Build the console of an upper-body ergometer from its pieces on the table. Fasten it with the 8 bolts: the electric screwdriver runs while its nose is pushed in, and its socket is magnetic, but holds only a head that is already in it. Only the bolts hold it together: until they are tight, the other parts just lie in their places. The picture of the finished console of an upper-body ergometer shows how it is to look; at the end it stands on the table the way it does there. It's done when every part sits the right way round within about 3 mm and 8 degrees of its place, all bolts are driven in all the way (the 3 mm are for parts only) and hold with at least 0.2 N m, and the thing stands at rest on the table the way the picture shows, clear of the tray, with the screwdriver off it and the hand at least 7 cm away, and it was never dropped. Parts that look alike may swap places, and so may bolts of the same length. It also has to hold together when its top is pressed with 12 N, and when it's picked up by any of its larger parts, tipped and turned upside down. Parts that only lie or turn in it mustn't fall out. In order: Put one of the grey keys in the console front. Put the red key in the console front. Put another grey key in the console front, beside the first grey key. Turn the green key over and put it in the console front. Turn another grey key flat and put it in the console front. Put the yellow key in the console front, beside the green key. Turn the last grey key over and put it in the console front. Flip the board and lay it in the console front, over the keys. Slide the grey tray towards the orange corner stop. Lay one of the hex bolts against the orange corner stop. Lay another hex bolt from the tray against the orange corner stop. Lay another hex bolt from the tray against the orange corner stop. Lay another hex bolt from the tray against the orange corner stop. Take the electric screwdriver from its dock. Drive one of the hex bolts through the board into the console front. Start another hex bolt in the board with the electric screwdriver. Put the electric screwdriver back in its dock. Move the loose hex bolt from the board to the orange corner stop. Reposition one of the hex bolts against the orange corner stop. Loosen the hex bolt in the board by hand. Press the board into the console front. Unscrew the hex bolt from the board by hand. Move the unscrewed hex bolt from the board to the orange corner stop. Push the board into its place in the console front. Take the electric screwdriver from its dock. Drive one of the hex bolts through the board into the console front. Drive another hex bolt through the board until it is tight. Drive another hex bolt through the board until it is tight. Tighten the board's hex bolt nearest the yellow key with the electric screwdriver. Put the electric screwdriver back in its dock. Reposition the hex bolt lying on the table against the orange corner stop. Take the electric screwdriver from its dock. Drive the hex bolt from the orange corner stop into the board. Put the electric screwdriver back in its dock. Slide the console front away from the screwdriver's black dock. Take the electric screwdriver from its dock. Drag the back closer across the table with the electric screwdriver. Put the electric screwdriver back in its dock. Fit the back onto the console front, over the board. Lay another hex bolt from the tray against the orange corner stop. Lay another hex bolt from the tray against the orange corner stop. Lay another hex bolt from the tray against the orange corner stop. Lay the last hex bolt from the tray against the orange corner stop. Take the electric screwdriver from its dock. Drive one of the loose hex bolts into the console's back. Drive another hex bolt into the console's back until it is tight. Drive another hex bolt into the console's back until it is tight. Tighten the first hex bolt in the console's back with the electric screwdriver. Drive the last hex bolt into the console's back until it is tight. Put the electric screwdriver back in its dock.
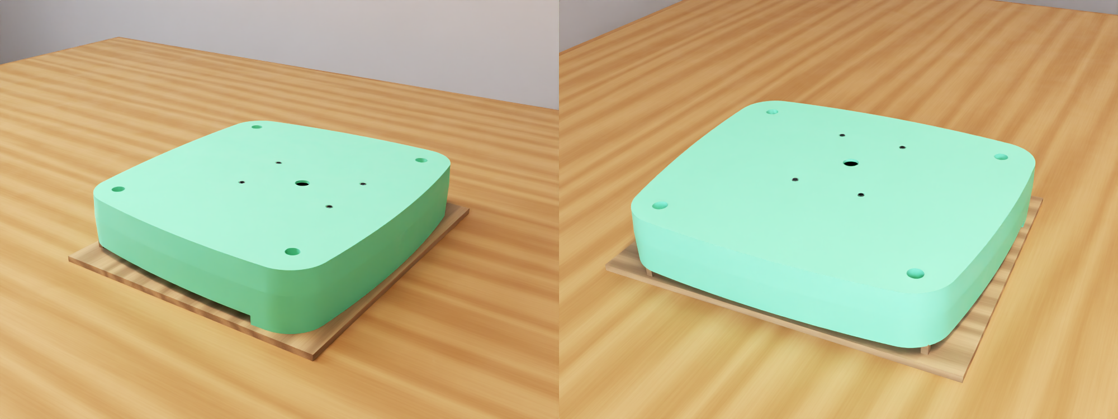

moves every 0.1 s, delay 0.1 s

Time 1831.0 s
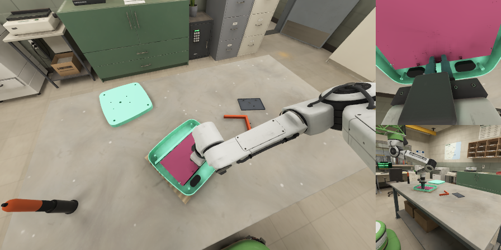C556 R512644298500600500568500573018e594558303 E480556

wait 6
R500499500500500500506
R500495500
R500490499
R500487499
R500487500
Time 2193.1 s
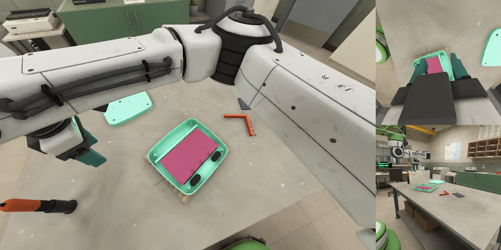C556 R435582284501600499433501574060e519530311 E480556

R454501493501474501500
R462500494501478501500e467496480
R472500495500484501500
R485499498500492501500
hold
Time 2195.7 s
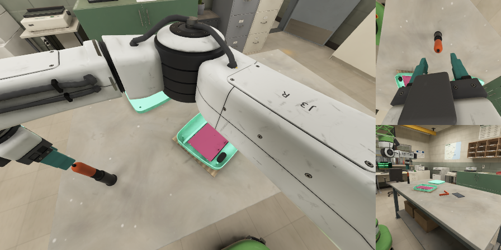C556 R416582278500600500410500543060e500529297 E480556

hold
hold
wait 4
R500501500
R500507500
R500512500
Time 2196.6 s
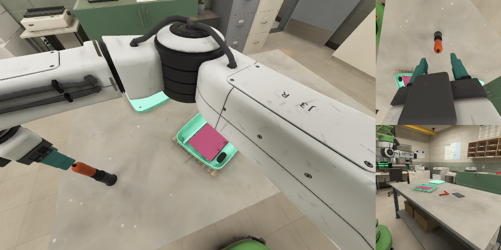C556 R417583278500600500410500543060e501529297 E480556

R501513499
R501510499
hold
hold
hold
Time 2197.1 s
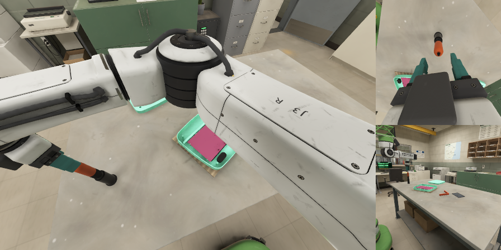C556 R417588278500600500410500543060e501532297 E480556

hold
hold
hold
hold
hold
R500500500
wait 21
R500501500500500500486
R500509499
R500518499
R500523499
R499524500501500500500
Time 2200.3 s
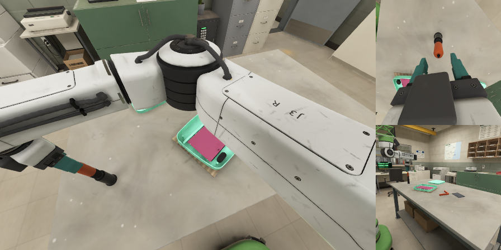C556 R417593278500600500410500543059e501536297 E480556

R499523500e499509498
R500523500
R501522500500500500500
R501522500
R501520500
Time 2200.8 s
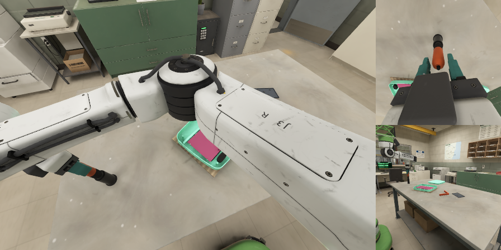C556 R416605278500600500410500543046e500542296 E480556

R500516500
R500509500
hold
hold
hold
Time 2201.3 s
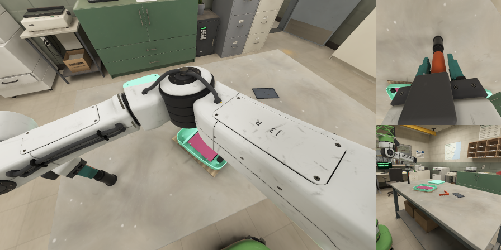C556 R416610278500600500410500543046e500544295 E480556

hold
R500500500500500500460
R500500500500500500460
R500500499500500500460
hold
hold
R500499500500500500461
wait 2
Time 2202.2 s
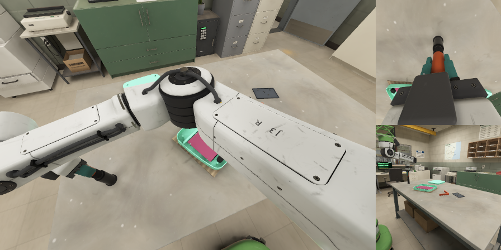C556 R416610278500600500410500543030e500544295 E480556

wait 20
R501494500
R501486501
R500479501e501487503
R499476500499500500500
R499472500
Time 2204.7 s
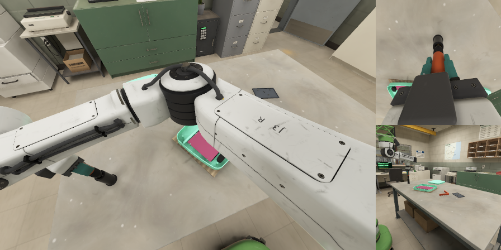C556 R416605278500600500410500543030e501540296 E480556

R500466500
R500462500e500478502
R500461501
R505469507499504500500
R512481515497510499500
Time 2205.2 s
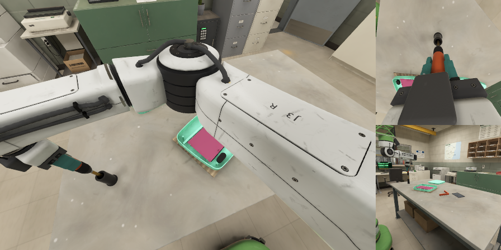C556 R416589281500600499410500544030e501533299 E480556

R521494525495517498500
R527505532494522497500e528505517
R531512535493524497500
R532513535492525497500
R533513533492526497500e535511515
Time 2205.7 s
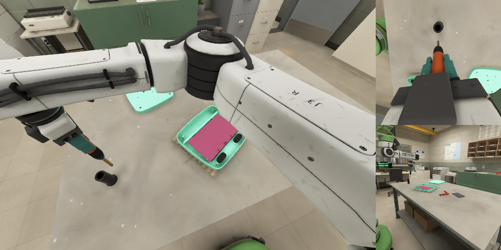C556 R427588291502600490427508568030e512534304 E480556

R535514532492526496500
R537512532492526496500
R539511531492527496500e540512512
R539509530492528496500
R539508529491528496500
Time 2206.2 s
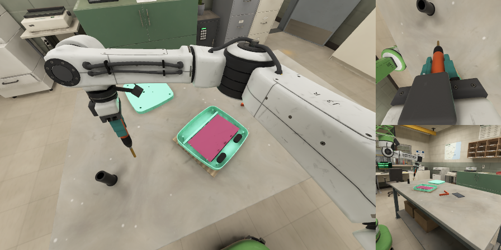C556 R448596312499597474473525593030e535543314 E480556

R540504528490528496500e541508505
R542504526490528496500
R543503524490529496500e544507501
R542503523489529496500
R542504521489529496500
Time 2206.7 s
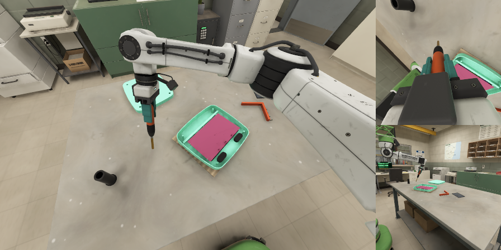C556 R469597324488591460523542588030e558545313 E480556

R542504519488528496500e542508495
R543504517488528497500
R543504517488528496500
R543505514487528496500e540508488
R542505511487527497500
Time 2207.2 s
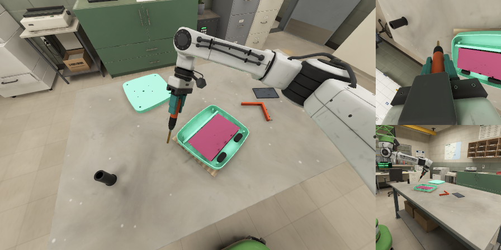C556 R489600332472584453561553559030e575550309 E480556

R541506509487527498500
R540508507486526498500
R540508506485526498500e536510481
R540508506485525498500
R540508505485525499500
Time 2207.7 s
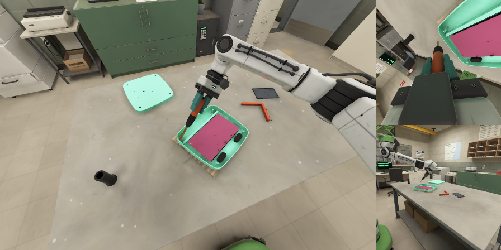C556 R513605337450572452581559503030e599557298 E480556

R539509504485525499500
R539509503485525500500e530510474
R538508502484524500500
R538507500484524501500
R537507498484523501500
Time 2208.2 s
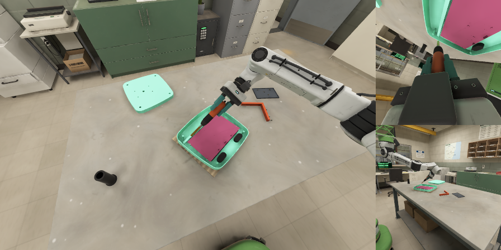C556 R531609339432561459573553457030e611561287 E480556

R537505498484523502500
R537503498484522503500e522507470
R537501497483522504500
R537499496483521505500
R536498494483521505500
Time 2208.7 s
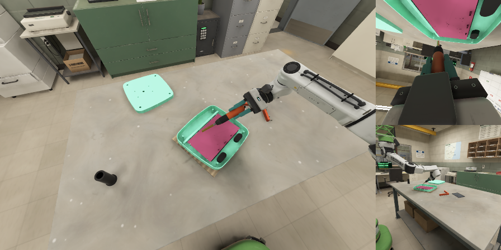C556 R551612338416548475545536418030e623566271 E480556

R536498493484521506500e518504466
R535497493484520507500
R535498493484520507500
R530498493485517506500
R524498495489513506500
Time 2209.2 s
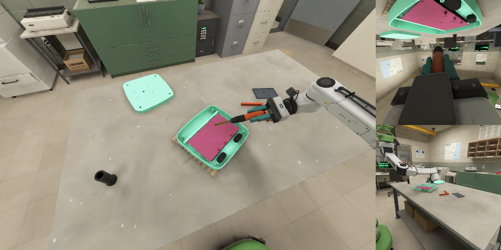C556 R571612334406533499504509400030e632570251 E480556

R515498498493508504500
hold
hold
hold
hold
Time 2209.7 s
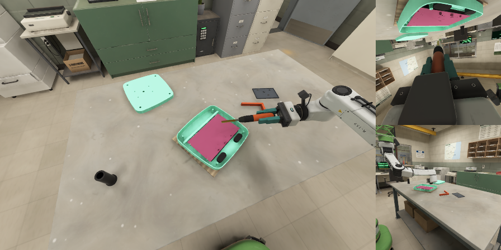C556 R576611333405529506494500400030e633570247 E480556

hold
B500496500
B501489500
B501482500
B502475500
B502468500
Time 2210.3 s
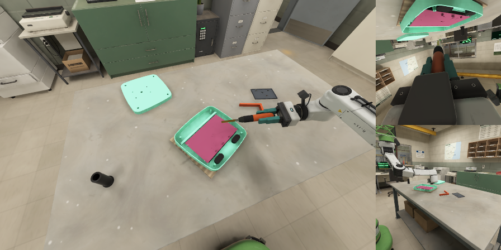C556 R577611335405529505495500400030e636570250 E480556

B503462500
B503457500
B503452499
B504447499
B504444500
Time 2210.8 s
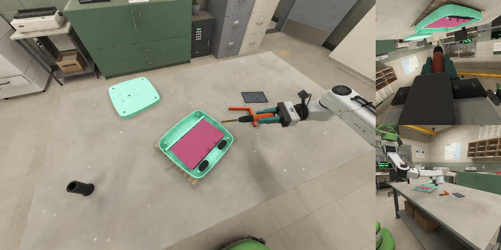C556 R583611336405529506494501400030e643571251 E480556

B504443500
B504442499
B504441499
B504441500
B504443500
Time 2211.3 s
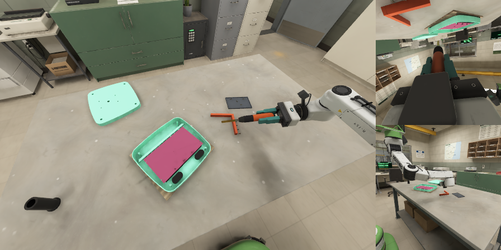C556 R580611339405529505495500400030e641570255 E480556

B504447499
B504450499
B503454500
B503460500
B503466500
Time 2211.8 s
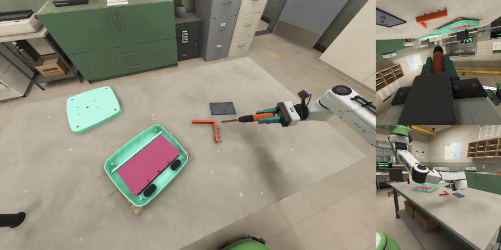C556 R575610338404529505495500400030e633569253 E480556

B502472500
B501478500
B501486500
B501494500
hold
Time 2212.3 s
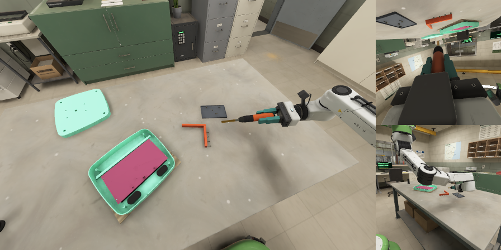C555 R578607335405529505495500400030e635566249 E480556

hold
hold
hold
hold
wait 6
R500506500
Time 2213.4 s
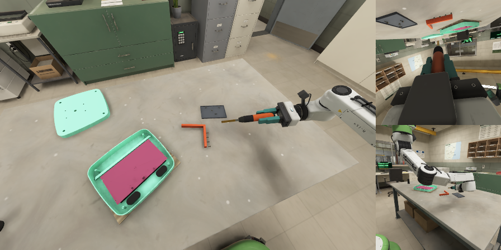C555 R577607334405529505495501400030e635566249 E480556

R499516500
R499527500
R499535501
R498536501
R496531501
